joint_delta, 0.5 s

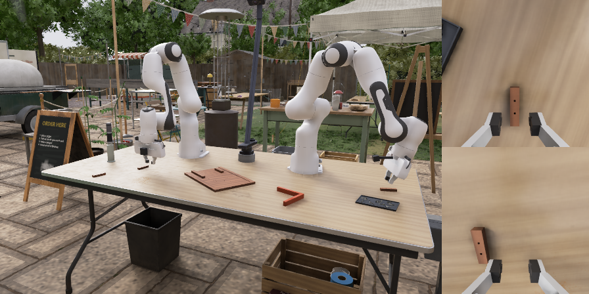R joints -42 14 28 159 -39 11 -148, 420 -387 49, 0 0 -100, 14 99 0, 34. L joints -52 22 -20 137 28 42 12, 204 766 54, 10 -32 -94, -95 -30 0, 34. Camera 1811 738 511, -87 -44 -21, -45 89 0

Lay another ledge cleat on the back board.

L491539517489528477480500
